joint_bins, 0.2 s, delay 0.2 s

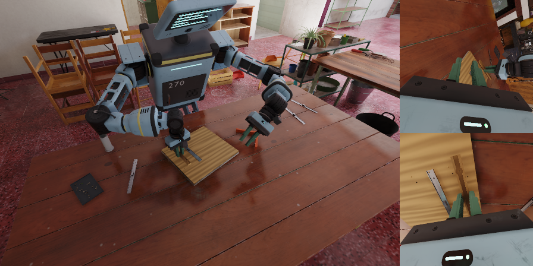R joints 96 41 -83 114 -107 91 55, 442 -170 78, 0 -1 -100, 27 -96 1, 15. L joints 96 39 -71 86 109 -50 0, 606 80 198, 19 -80 -56, -60 -55 58, 24. Torso joints 411. Base. Camera 1071 -325 766, -69 29 -66, 41 91 -3

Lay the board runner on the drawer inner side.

124 133 126 133 124 125 129 0 128 128 128 128 128 128 128 55 128 128 128 128
